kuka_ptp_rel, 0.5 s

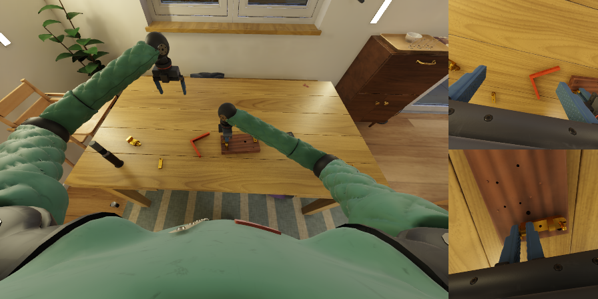R joints 41 23 -63 104 -134 101 149, 661 14 56, 1 0 -100, -99 -11 -1, 10. L joints 57 47 -52 103 70 -105 46, 781 296 278, 0 0 -100, 0 -100 0, 110. Torso joints 778. Camera 134 6 763, 54 2 -84, 4 -100 0

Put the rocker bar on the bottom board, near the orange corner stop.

R: PTP_REL {A1 -0.05, A2 0.04, A3 -0.02, A4 -0.16, A5 -0.05, A6 -0.17, A7 -0.13}
R: GRIP(0.1)
